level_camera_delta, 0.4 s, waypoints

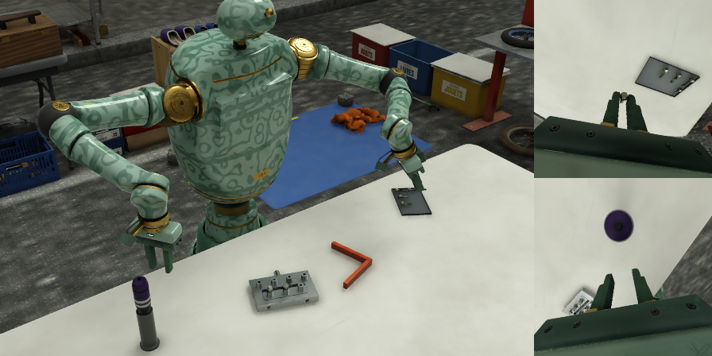R -262 938 1098, 0 100 0, -94 0 34, 32. L 437 991 1507, 41 91 1, -16 6 99, 13. Base. Camera 1132, -1 54 84, 100 1 0

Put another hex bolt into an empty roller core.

R500500500 L404489376475489545487 B500500500
